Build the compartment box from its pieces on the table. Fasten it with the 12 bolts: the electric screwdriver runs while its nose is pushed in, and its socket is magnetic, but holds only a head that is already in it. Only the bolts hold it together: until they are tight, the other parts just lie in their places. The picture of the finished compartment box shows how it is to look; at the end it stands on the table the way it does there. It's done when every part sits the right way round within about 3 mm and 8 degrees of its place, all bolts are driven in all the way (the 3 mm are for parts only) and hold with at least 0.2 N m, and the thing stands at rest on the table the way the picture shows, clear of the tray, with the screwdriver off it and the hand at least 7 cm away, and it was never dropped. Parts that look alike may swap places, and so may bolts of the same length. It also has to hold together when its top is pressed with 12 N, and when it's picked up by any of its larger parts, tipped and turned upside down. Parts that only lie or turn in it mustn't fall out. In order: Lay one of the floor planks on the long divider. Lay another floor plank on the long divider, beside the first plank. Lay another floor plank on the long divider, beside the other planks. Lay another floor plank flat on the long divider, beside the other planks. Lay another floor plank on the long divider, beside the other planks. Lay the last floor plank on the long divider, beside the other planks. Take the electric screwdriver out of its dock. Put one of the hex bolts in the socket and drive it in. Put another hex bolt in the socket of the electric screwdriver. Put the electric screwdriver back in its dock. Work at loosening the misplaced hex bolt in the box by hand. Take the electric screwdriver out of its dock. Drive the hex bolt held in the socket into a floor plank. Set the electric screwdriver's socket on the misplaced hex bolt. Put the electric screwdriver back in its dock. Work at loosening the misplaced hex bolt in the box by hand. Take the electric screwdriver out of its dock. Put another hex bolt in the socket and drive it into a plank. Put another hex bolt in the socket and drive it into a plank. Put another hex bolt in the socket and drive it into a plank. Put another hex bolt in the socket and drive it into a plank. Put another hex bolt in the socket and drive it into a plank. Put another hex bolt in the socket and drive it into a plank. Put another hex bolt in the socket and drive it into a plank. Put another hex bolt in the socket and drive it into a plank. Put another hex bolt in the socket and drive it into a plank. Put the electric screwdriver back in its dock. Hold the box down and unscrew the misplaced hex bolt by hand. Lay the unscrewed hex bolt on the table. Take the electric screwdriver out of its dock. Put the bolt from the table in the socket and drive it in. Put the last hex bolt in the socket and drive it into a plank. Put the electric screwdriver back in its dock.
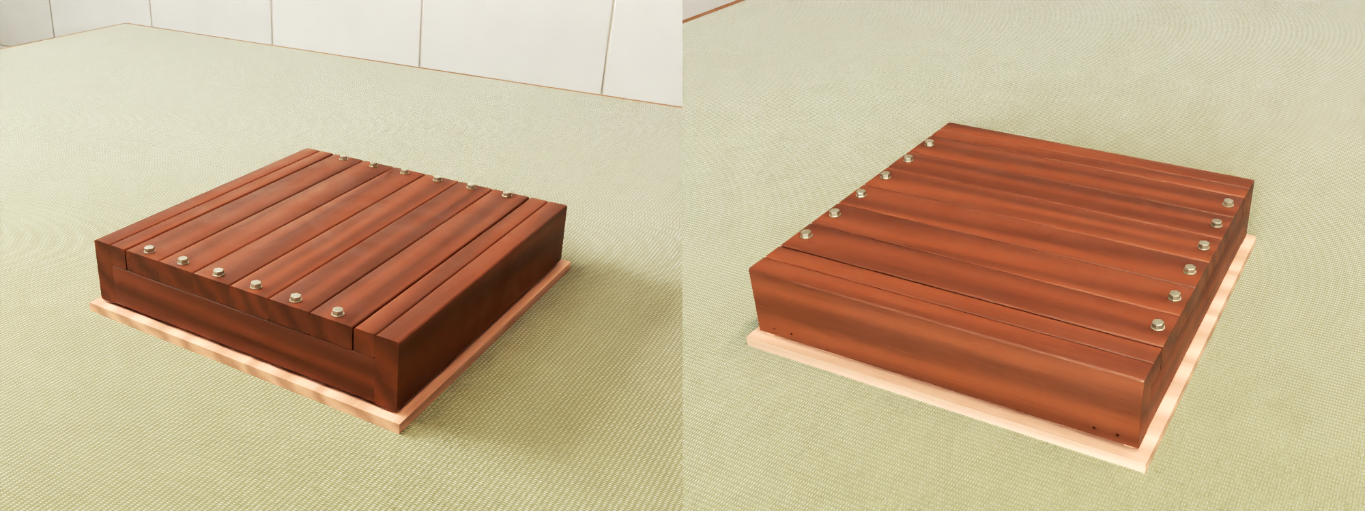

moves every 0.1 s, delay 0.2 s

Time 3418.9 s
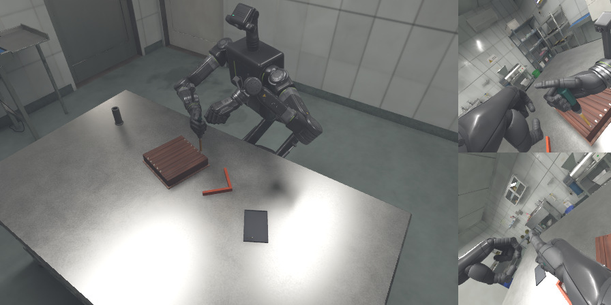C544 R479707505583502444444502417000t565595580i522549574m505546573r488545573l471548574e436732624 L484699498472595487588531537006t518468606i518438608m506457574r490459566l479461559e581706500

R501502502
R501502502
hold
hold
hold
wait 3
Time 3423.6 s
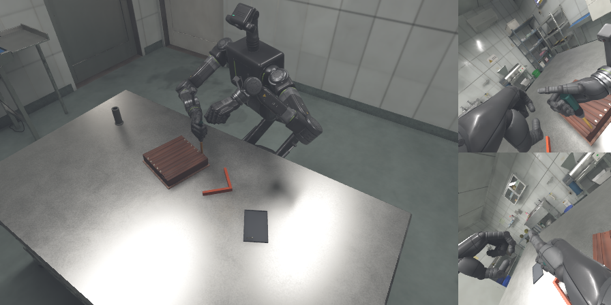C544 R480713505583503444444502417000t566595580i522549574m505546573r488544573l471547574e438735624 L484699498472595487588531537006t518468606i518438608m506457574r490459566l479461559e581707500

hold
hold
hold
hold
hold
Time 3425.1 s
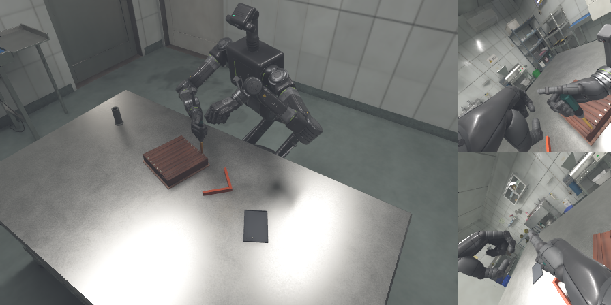C544 R480713505583504445444502417000t566595580i522549574m505546573r488544573l471547574e438735624 L484699498472595487588531537006t518468606i518438608m506457574r490459566l479461559e581707500

hold
hold
hold
hold
hold
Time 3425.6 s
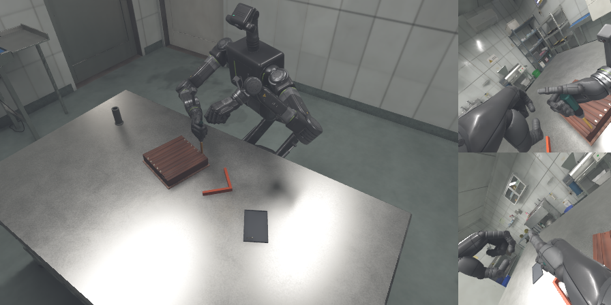C544 R480713505583504444444502417000t566595580i522549574m505546573r488544573l471547574e438735624 L484699498472595487588531537006t518468606i518438608m506457574r490459566l479461559e581707500

hold
hold
hold
hold
hold
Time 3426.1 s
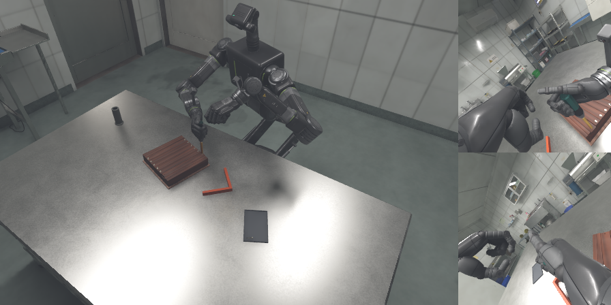C544 R480713505583504445444502417000t567595580i522549574m505546573r488544573l471547574e438735624 L484699498472595487588531537006t518468606i518438608m506457574r490459566l479461559e581707500

hold
hold
hold
hold
hold
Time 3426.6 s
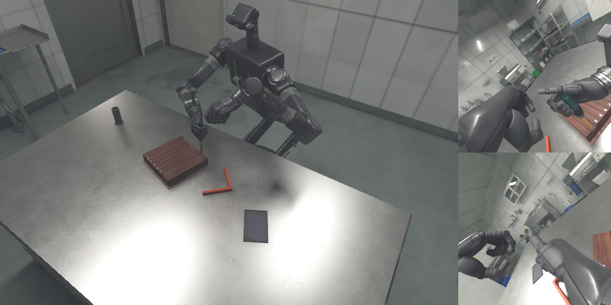C544 R480713505583504445444502417000t567595580i522549574m505546573r488544573l471547574e438735624 L484699498472595487588531537006t518468606i518438608m506457574r490459566l479461559e581707500

hold
hold
hold
hold
hold
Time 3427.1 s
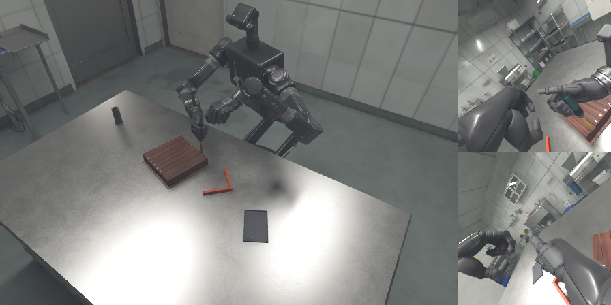C544 R480713505583504445444502417000t567595580i522549574m505546573r488544573l471547574e438735624 L484699498472595487588531537006t518468606i518438608m506457574r490459566l479461559e581707500

hold
hold
hold
Ri500499497
hold
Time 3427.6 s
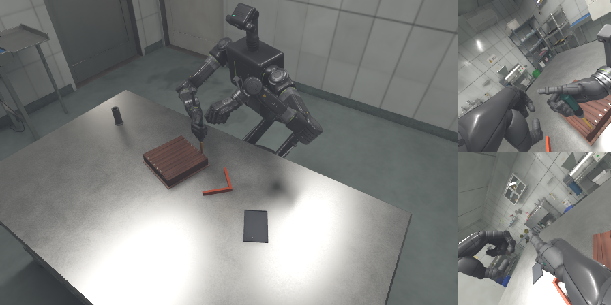C544 R480713505583504445444502417000t567595580i522549574m505546573r488544573l471547574e438735624 L484699498472595487588531537006t518468606i518438608m506457574r490459566l479461559e581707500

hold
hold
hold
hold
hold
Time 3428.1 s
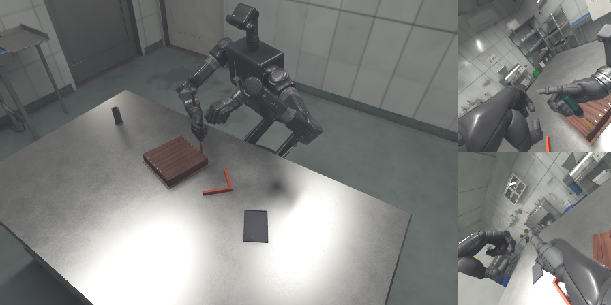C544 R480713505583504445444502417000t567595580i522548573m505546573r488544573l471547574e438735624 L484699498472595487588531537006t518468606i518438608m506457574r490459566l479461559e581707500

hold
R499504502
R499500502
R499495502
R500491501
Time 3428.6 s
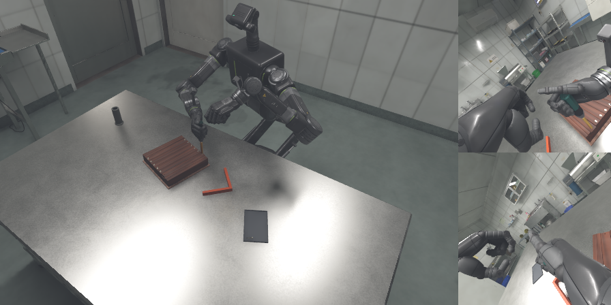C544 R480713505583504445444502417000t567595580i522548573m505546573r488544573l471547574e438735624 L484699498472595487588531537006t518468606i518438608m506457574r490459566l479461559e581707500

R500489501
R500484502
R501485503
R500488503
R500492502
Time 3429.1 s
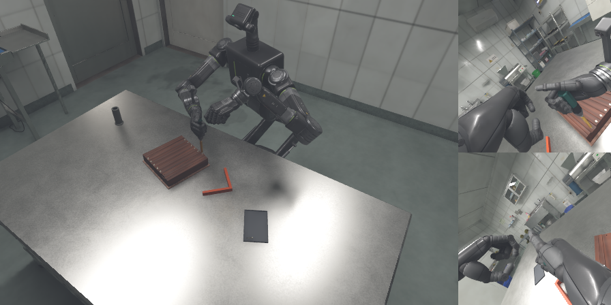C544 R480709504583502444444503417000t566595580i522548573m505546573r488544573l471547574e438734623 L484699498472595487588531537006t518468606i518438608m506457574r490459566l479461559e581707500

hold
hold
hold
R500498502
hold
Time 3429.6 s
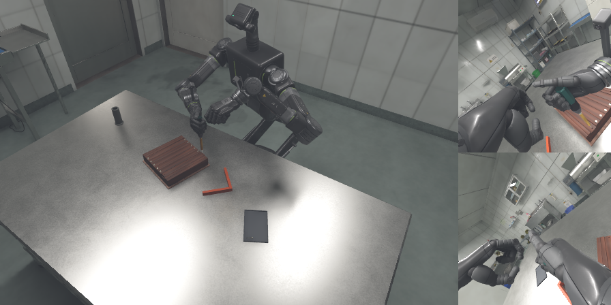C544 R480706505583502445444503417000t566595580i522548573m505546573r488544573l471547574e438733623 L484699498472595487588531537006t518468606i518438608m506457574r490459566l479461559e581706500

hold
hold
hold
hold
hold
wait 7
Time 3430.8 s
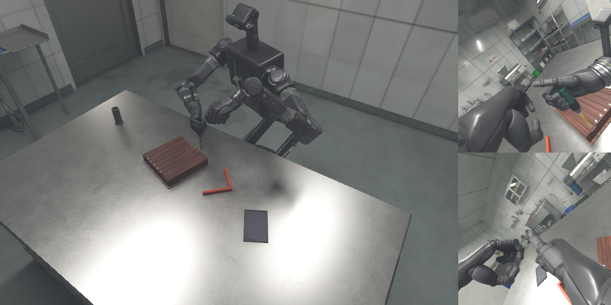C544 R480706505583502444444503417000t566595580i522548573m505546573r488544573l471547574e438733623 L484699498472595487588531537006t518468606i518438608m506457574r490459566l479461559e581706500

hold
hold
hold
hold
hold
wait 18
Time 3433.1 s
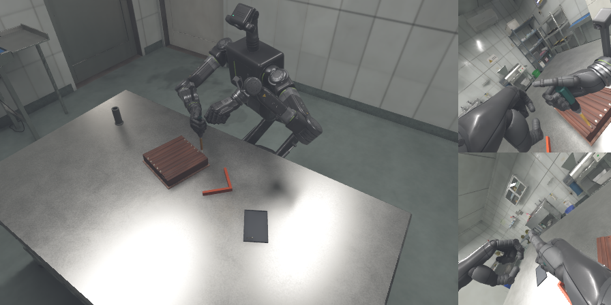C544 R480706505583502444444503417000t566595580i522548573m505546573r488544573l471547574e438733623 L484699498472595487588531537006t518468606i518438608m506457574r490459566l479461559e581707500

hold
hold
hold
hold
hold
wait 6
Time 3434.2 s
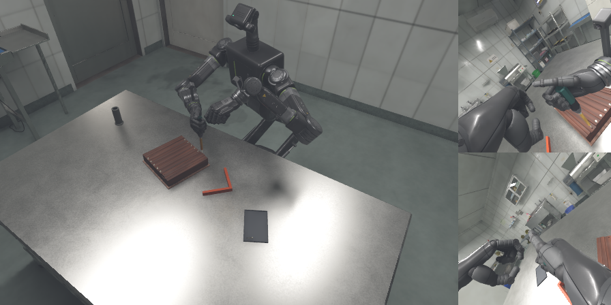C544 R480706505583502444444503417000t566595580i522548573m505546573r488544573l471547574e438733623 L484699498472595487588531537006t518468606i518438608m506457574r490459566l479461559e581707500

hold
hold
hold
hold
hold
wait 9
